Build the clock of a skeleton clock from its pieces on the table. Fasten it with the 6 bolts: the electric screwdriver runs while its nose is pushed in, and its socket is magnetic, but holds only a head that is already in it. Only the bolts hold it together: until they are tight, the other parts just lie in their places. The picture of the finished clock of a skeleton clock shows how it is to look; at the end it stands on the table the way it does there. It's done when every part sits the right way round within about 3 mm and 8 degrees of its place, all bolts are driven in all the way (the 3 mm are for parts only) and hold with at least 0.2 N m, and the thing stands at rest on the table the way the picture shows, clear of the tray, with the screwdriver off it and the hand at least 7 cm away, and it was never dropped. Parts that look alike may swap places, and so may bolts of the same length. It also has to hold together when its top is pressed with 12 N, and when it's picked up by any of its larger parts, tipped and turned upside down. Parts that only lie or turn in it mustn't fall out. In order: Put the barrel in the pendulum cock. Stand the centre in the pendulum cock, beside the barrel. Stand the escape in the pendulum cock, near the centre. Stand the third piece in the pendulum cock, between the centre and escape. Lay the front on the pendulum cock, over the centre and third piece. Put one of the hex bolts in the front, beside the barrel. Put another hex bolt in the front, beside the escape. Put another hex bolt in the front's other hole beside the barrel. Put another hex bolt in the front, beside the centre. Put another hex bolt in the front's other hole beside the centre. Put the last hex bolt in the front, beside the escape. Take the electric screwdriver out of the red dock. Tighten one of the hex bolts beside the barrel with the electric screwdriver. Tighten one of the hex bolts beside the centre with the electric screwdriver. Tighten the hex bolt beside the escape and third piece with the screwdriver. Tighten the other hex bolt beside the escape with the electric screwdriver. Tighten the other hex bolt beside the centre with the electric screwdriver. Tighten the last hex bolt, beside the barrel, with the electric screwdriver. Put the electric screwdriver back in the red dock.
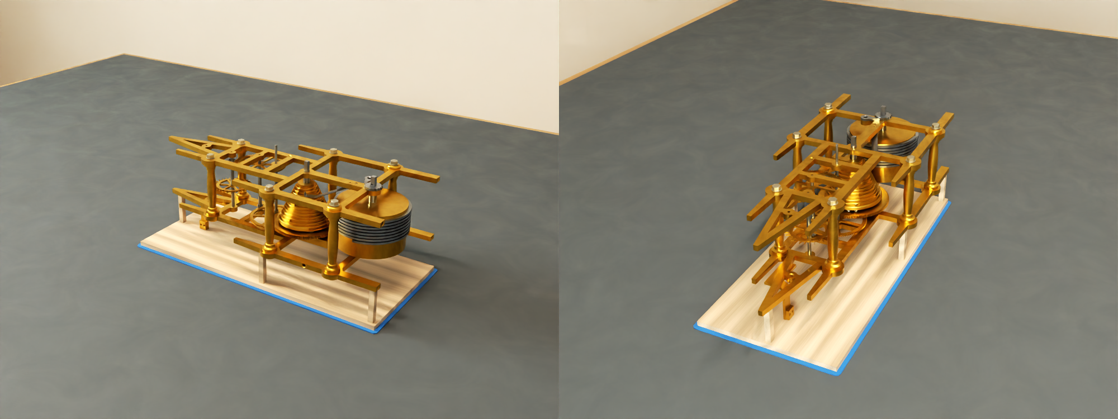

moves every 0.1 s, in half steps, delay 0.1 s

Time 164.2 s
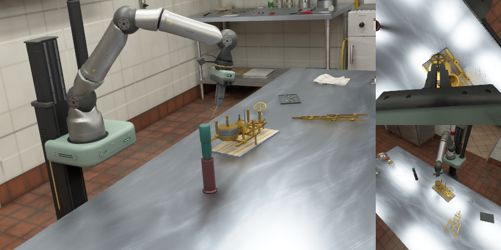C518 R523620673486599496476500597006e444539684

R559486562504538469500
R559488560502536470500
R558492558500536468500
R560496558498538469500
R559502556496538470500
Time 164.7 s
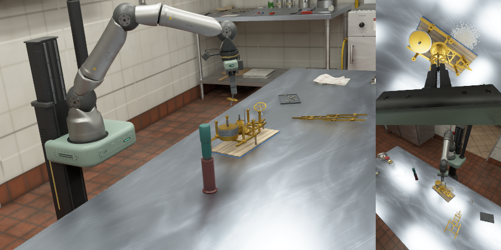C518 R538617688511599498508501600006e444537692

R559512554494536470500
R547532545493530475500
R533550533494520483500
R518558515497510491500
R505558502499504496500
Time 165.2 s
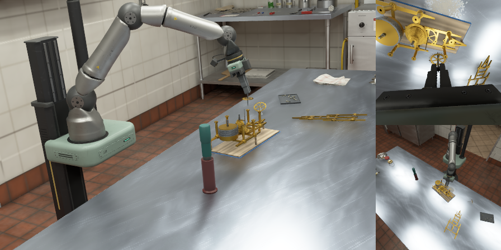C518 R551626700530594488535501594006e448540701

R499556498
R500556500
R504548505
R507534508
R508524510
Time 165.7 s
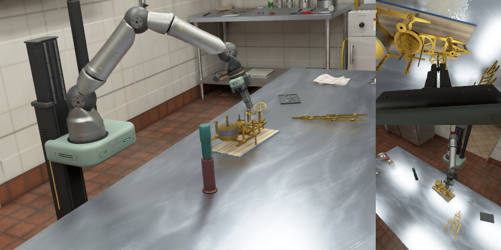C518 R552640701531594488536500593006e453544703

R508516510
R504508507
R501502504
hold
hold
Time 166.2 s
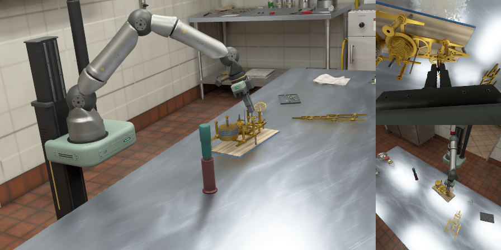C518 R553642702531594488536501593006e454546703

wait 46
R503502501499500498500
R503502503
R501502504499502498500
R501500502499502498500
R501500502499500496500
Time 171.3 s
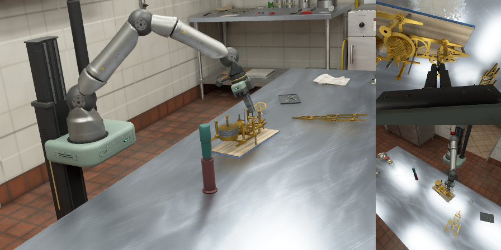C518 R553642703532594487536500593006e454546704

R501502502
R501502502499502498500
R501502502499502498500
R501502502499500498500
R501502502
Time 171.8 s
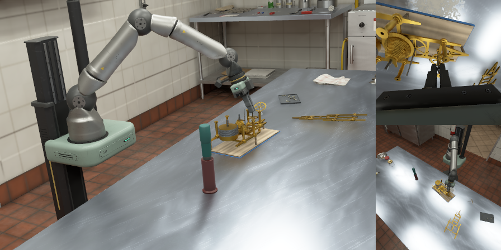C518 R554643704534593486537500593006e454545706

hold
R500502500
R502502499
R502504499
hold
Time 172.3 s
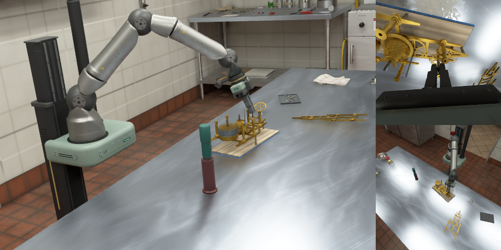C518 R554643704534593486537500593006e454546706

R500504500503500501500
R502504499505500502500
R501504497503500503500
R499504498503500503500
R500502500
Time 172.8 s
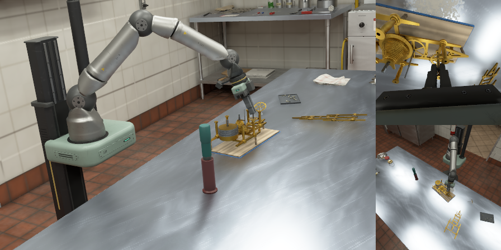C518 R554644703533594489537498593006e455547704

R502502499
hold
hold
hold
R500500500500500500500
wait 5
R500500500500500500515
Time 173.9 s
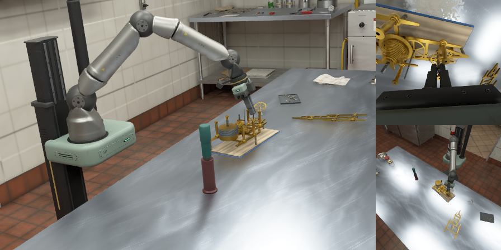C518 R554645703532594489537498593006e455547703

R500500500500500500507
hold
hold
R498496501
R496488501
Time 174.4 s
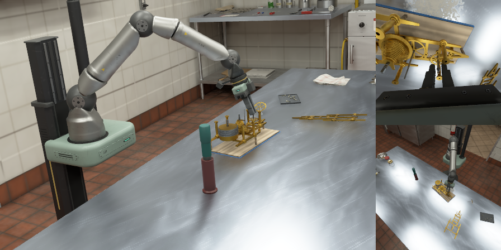C518 R554644703532594489537498593013e455547703

R492476503
R491466503
R491452503
R495440504
R499440503
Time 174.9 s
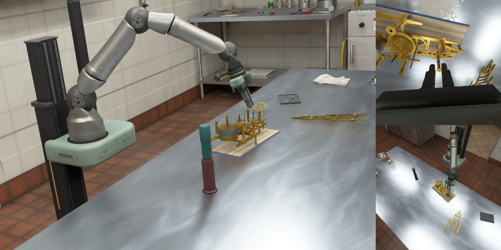C518 R552633704532594489537498593013e450542703

R499458503
R500478500
hold
hold
hold
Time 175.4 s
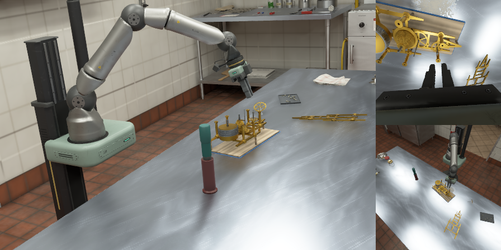C518 R552627704532594489537498593013e448541703

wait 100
B500507500
B500519500
B500534500
B500546500
B500555499
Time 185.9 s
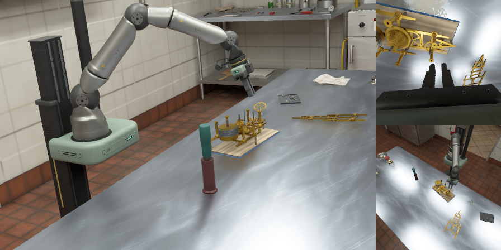C518 R557627713532594489537498593013e455541715

B500559499
B500559499
B500555500
B500547500
B500537500
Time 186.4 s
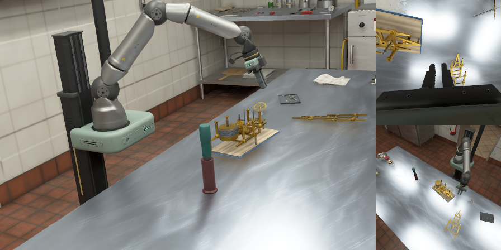C518 R575627742532594489537498593013e471541741

B500523500
B500509500
hold
hold
hold
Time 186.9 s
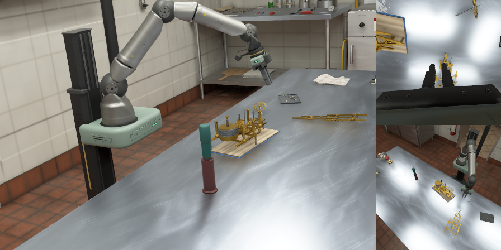C518 R578627746532594489537498593013e474541746

hold
hold
hold
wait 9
R501500502498498501540
R499504504496494501540
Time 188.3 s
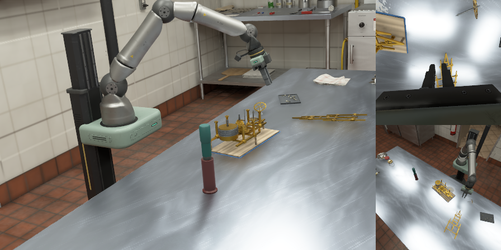C518 R578627747532594489537499593030e474541746

R498508511491488505540
R496512520484478508519
R495516529479470512500
R493520534474462515500
R493520536470456517500
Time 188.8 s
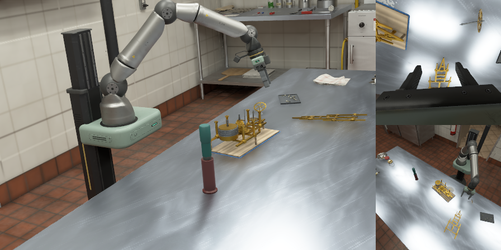C518 R576632754526594479509520598072e477543751

R494520538469454519500
R493520536469454521500
R493522536470454525500
R493520536471454527500
R493518536473456526500
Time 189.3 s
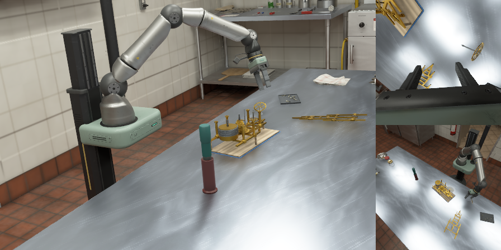C518 R575637763520591464465541584072e482550759

R493518534474456528500
R493518536474456530500
R495518535475458532500
R495518535477458533500
R493520536477460533500
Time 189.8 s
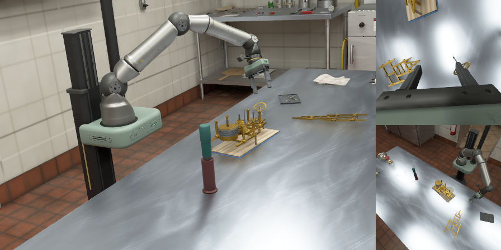C518 R573642773512585450424540551072e488560768

R491520537476460536500
R491520541477460538500
R495522542478462539500
R495526542479466539500
R495534540482472534500
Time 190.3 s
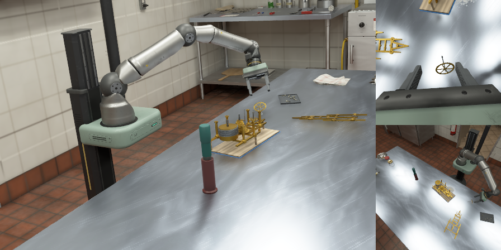C518 R571648785503575434401512509072e493575779

R496534531486480526500
R496526520489486518500
R499516511493492511500
R499506504498498505500
hold
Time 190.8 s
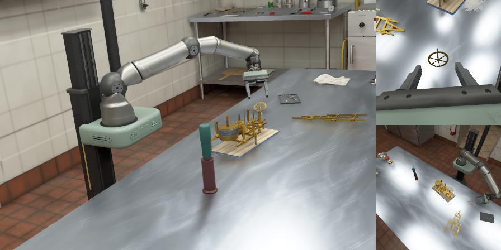C518 R570653789500571429400499499072e495588785

hold
hold
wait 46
R501504496
R501510491500498500500
R501522478502496499500
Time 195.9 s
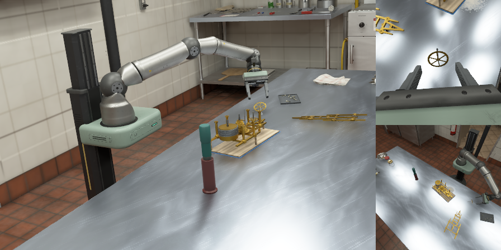C518 R570654788500571429400499499072e495587784

R501534466502496499500
R500536464
R501532472
R500520481
R501512489
